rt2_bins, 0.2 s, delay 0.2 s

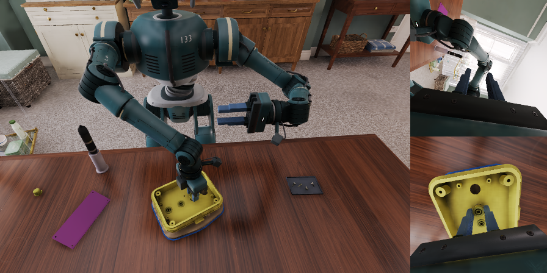R 488 53 816, 0 0 -100, 87 49 0, 25. L 430 147 1098, -1 -100 -1, 11 -1 99, 35. Base. Camera 897 65 1462, -73 6 -68, 8 100 0

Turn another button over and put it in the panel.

0 128 128 125 128 128 128 211 128 128 128 128 128 128 175 128 128 128
